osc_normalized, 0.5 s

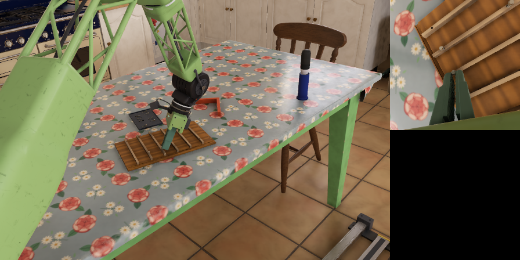R 786 -139 20, -24 41 -88, 96 23 -15, 5. Base. Camera -150 -360 633, 86 10 -50, 8 -99 -7

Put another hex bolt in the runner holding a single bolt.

[0.002, 0.000, -0.036, 0.000, 0.000, 0.000, 1.00, 0.000, 0.000, 0.000]
